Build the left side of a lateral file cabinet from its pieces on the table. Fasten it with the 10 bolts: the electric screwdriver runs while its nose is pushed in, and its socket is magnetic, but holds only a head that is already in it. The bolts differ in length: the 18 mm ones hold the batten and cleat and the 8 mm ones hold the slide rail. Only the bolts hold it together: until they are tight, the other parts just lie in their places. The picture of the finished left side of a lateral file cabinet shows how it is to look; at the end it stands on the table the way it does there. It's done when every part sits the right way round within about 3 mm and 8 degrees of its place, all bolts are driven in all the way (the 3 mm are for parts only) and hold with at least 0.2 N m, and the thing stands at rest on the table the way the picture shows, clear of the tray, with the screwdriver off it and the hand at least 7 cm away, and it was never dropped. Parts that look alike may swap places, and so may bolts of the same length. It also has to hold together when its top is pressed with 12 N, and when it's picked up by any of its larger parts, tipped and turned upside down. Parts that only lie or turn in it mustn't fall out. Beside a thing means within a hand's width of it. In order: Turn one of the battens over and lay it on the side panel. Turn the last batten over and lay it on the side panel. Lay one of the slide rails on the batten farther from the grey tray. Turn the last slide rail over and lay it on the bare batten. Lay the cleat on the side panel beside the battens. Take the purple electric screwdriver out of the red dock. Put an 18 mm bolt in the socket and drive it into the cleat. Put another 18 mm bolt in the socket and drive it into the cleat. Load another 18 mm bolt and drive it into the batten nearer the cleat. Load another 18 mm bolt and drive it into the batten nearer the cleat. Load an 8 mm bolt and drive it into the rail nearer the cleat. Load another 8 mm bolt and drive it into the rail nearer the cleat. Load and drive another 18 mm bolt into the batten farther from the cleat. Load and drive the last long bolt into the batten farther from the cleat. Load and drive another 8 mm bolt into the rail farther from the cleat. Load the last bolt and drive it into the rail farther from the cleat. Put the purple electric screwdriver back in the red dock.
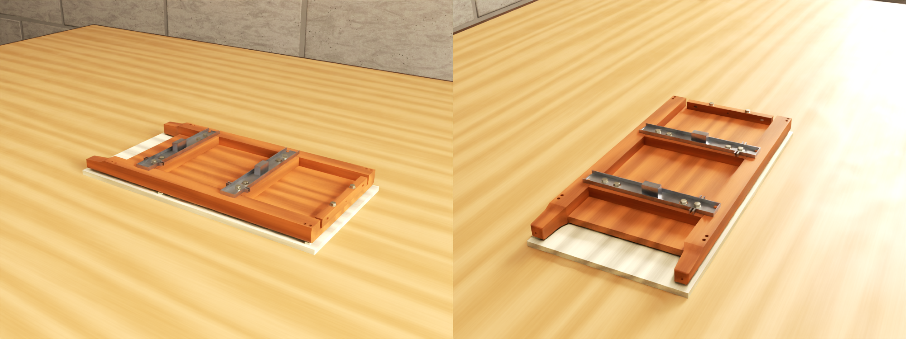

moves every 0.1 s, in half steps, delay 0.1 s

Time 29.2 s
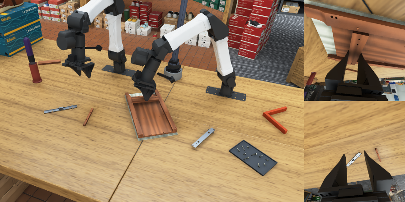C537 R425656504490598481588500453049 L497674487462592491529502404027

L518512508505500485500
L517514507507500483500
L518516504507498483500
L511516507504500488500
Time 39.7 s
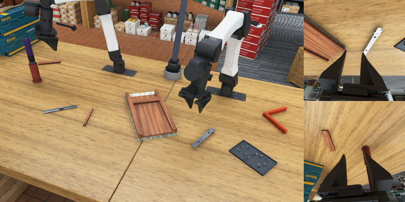C537 R373646559476597498535506407055 L551658446485597479583501444041

R446558568501516485500 L609492497503466497500
R445570560500512483507 L603496503502468499500
R450578556500510483500 L591496510502472499500
R455578552498510484504 L575496514501476497500
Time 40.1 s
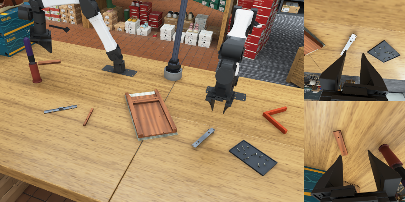C537 R362656574485599501524505403069 L572657444491597478594501466041

R467572546499510485500 L553496513502482499500
R476562538498508488500 L536496512502488499500
R486546526499504492500 L520498508
R490532519500502494500
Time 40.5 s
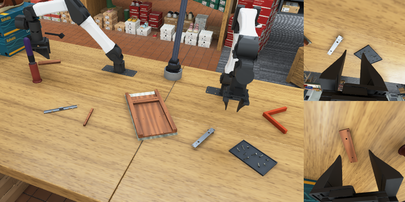C537 R355670583494600501518502402073 L584656446495597477598500479041

R497518510
hold
hold
R501506502
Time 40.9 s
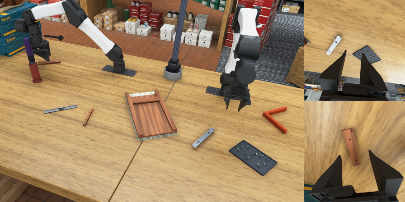C537 R354673585497600501517502402073 L584656446495597478598500480041

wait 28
R511506507500498500486
R531506516502496499500
R547506519502496499480
R548502517503496501500
R536506512
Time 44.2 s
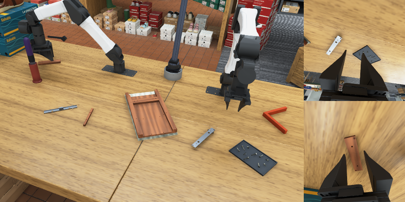C537 R359675587498600502519502402047 L584656446495597478598500480041

R522516509501496502500
R510524505
R505526502
R503518501
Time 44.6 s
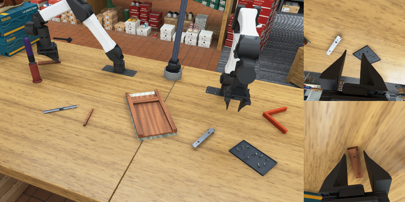C537 R364679589497600502521502402047 L584656446495597478598500480041

hold
hold
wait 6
R499496503
R498488505
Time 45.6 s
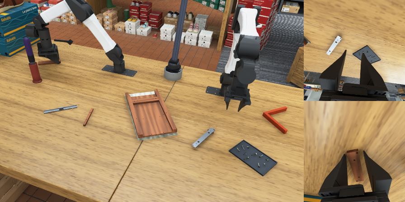C537 R365681589497600502521503402047 L584656446495597478598500480041

R498486505
hold
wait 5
R499494503500500500460
R499494503500500500460
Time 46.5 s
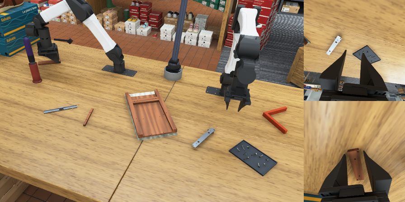C537 R365680589498600502521503402047 L584656446495597478598500480041

R497496503501500502460
R499498503500500500472
hold
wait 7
R498496501 L499500503501500502500
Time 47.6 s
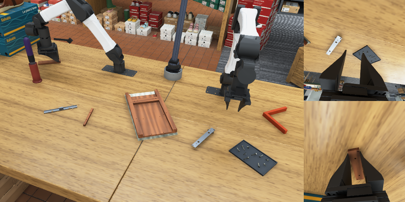C537 R365679589498600502521502402028 L584656446495597478598500480041

R500474500 L476500494501498508500
R503450497501500502500 L450502484500494519504
R515430476498494511500 L420502471501490532500
R528418454497486522500 L393502468503490539500
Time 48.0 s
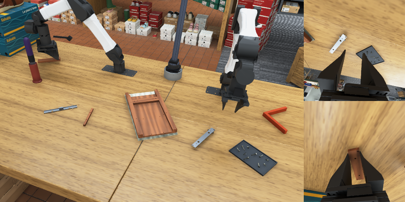C537 R365674588498600502522502402028 L578656444488597478598509482045

R547422434496480529500 L377498472507490542500
R562438425494478532500 L373494477509490543500
R576458426492476532500 L374490486511492543500
R580472427491472533500 L376488491515494543500
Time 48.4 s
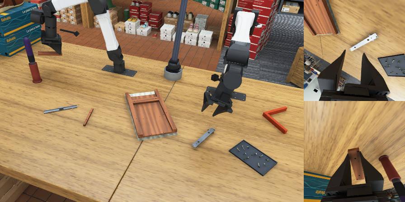C537 R375660575477597497534505406028 L554656440462591481592537490045

R571488419488466536500 L377486500521496541500
R554500406487462541500 L379482507526496542500
R524502396483456542500 L380476515527498541500
R499498390483452540500 L384472520531502540500
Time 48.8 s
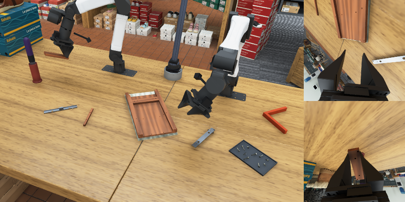C537 R387657557456588481554509417028 L530653441438578493578562501045

R489494385480450539500 L383468529535506538500
R495492381480448539500 L386466537541508536505
R511488381477448538500 L390462548546512534500
R522482384477448538500 L394460555549516531503
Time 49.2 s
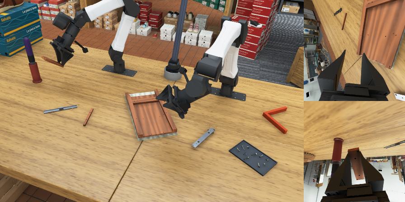C537 R386657534447570453577517438028 L508647447420559513560578517045

R533476390477448536500 L405460562552520528500
R541470394477448536500 L419462563551522524500
R553468400476448534500 L437466556547524517500
R567468408474448535500 L454474548538522512500
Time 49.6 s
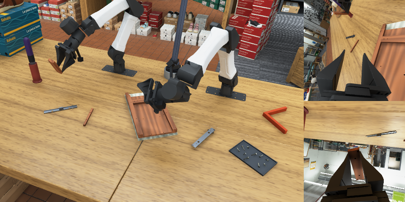C537 R393652513455548425589529464028 L490639460416534541550578538048

R579468419474448533500 L469484537528518507500
R588466424474448533500 L480492526518514504500
R597464433471450532500 L488496513511508502500
R606464445471450532500
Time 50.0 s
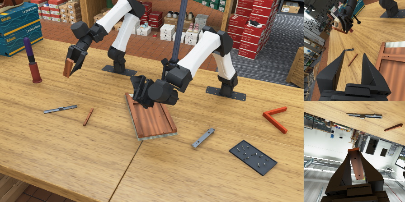C537 R409647496477526406589544490028 L485636466420522556551573545048

R611464460471450532500 L498500501
R613464470468452530500
R614466480468452529500
R615468484471450525500
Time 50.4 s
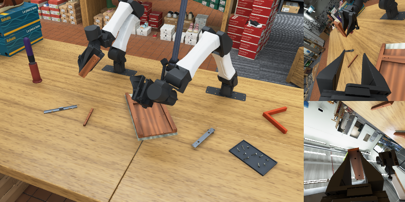C537 R432640489507504400579561508028 L485635466420521556551572546048

R612476475476450521500
R609486459481448517500
R596508442491450512500
R580522433499456509500
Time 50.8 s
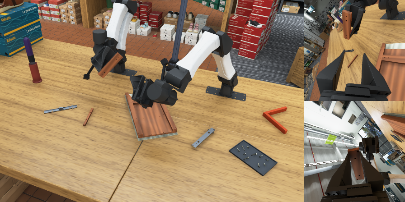C537 R453638482541494409565572524028 L484635466420521556551572546048

R566526436500464506500
R555528446501472504500
R542524462503480503500
R529518473501486502500
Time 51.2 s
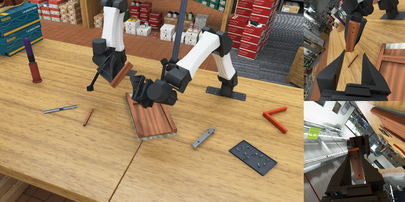C537 R465643470560496420555574538028 L485635466420521556551572546048

R516508486
R508504493500496500500
hold
hold
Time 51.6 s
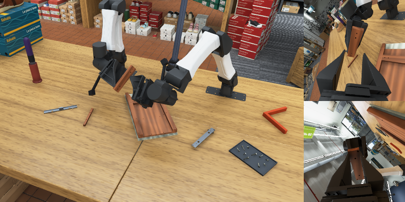C537 R468645468563497423553574541028 L485635466420521556551572546048

hold
hold
hold
hold
hold
R502498499
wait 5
L495504504
L479506512500502500500
L464510519497502499500
L461512520
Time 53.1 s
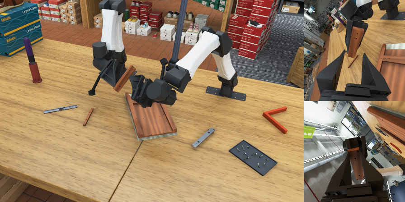C537 R468645468563497423553574541028 L483635467420521556551573546048

L465512515
L474510511
L480510509499500498500
L487508507
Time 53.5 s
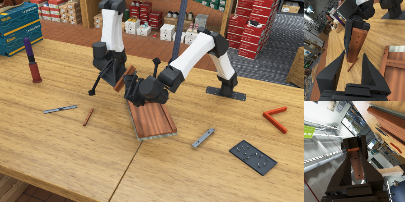C537 R468645468563497423553574541028 L477637471421522557552573545048

hold
hold
hold
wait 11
L496506499499498498460
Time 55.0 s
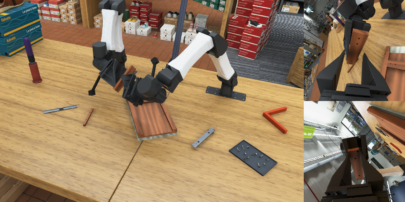C537 R468645468563497423553574541028 L476637472421522557552573544048

L496506499499498498460
L498506501500500500467
hold
hold
hold
L498506501
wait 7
R502498499500498500514
R502498499500498500513
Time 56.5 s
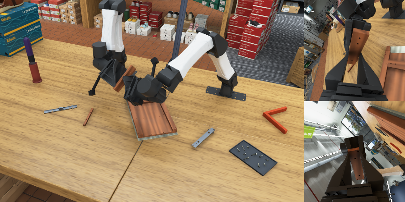C537 R468645468563497423553574541028 L475637471421523556552573544027

R504498499
hold
R499498503498500501504
R488500515
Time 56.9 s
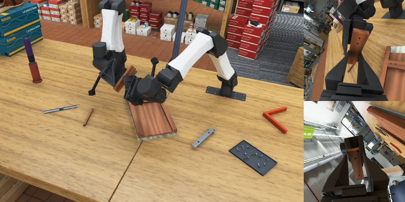C537 R468645468564497423553574541041 L475637471421523556552573544027

R477504530500498500506
R465506540503500501500
R469502539
R482500526
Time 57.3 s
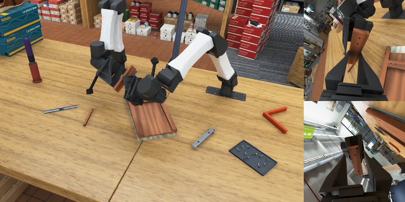C537 R463646472563498423553574541048 L475637471421523556552573544027

hold
hold
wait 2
R498500501501502497500 L498508501497500499500
R484504491510508492500 L497518503485498501500
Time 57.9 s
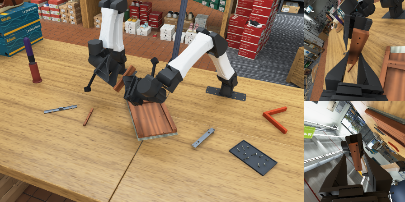C537 R461646475563498423553574541048 L475637471421523556552573544027

R466510476522518486500 L495528504469498503500
R450514462536526476500 L497538503448498502500
R440516456542534470500 L501542502434500500500
R433516462548540468500 L506540498426506501500
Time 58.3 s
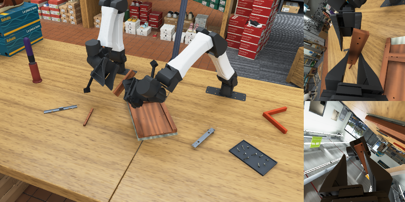C537 R456648471555504417564562545048 L475644472420533550552580530027

R436516474551542469500 L513538495423512498500
R438516488549542472500 L522536490424516495500
R442516499549544472500 L529536485426520490500
R446514511548544474500 L536532483429526487500
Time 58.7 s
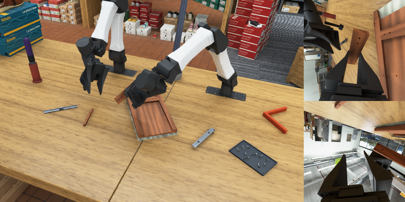C537 R443652466534524409586531540048 L478654471424556532554583484027

R452514519549544476500 L546528479430530483500
R458514530548542479500 L551522475433532479500
R461516539548542481500 L556514472435536479500
R466520548549542482500 L559508470441540477500
